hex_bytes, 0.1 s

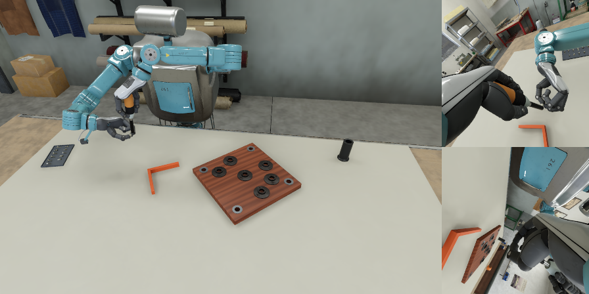R -369 627 852, 80 37 -48, 52 0 86, 0, tips 19 40 106, 19 54 107, 7 44 64. L -349 510 843, -10 99 3, 70 5 71, 22, tips 15 -22 124, 25 -60 126, 7 -58 126. Base. Camera 1550, -2 63 78, 100 3 0

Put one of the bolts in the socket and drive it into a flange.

800800800800800800FFF80080080080080080080080080080F7DE8167EC7F27CFECB800800800800800800800800800800800800
